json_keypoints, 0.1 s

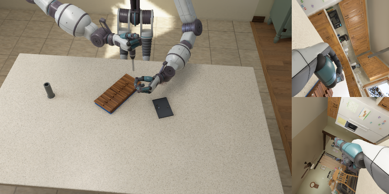R 630 131 514, -31 94 15, 95 32 -1, 0, tips 86 117 98, 31 46 82, 7 43 72. L 654 64 181, 14 -98 16, -99 -13 6, 0, tips 24 -49 133, 28 -65 135, 9 -55 86. Base. Camera 1721 210 1376, -63 -4 -77, -8 100 1
{"right": {"points": [667.8, 18.7, 495.5, 620.7, 128.0, 513.8, 639.6, 134.3, 513.6], "thumb": [86.0, 116.5, 98.3], "index": [31.3, 45.5, 82.1], "middle": [6.6, 42.9, 72.0]}, "left": {"points": [636.7, 181.0, 160.9, 643.9, 62.5, 181.2, 663.6, 65.2, 180.0], "thumb": [24.2, -48.9, 132.9], "index": [27.8, -64.7, 135.4], "middle": [8.5, -54.6, 86.2]}, "base": [0.0, 0.0, 0.000]}

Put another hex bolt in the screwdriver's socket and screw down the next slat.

{"right": {"points": [664.6, 19.4, 485.5, 621.1, 130.5, 501.4, 640.3, 136.2, 501.3], "thumb": [83.4, 118.2, 98.3], "index": [31.9, 47.3, 78.1], "middle": [6.9, 46.5, 68.9]}, "left": {"points": [636.4, 180.8, 160.9, 643.6, 62.3, 181.1, 663.4, 65.0, 179.9], "thumb": [25.2, -50.9, 131.9], "index": [28.1, -63.1, 134.3], "middle": [8.5, -54.8, 85.7]}, "base": [0.1, 0.0, 0.000]}
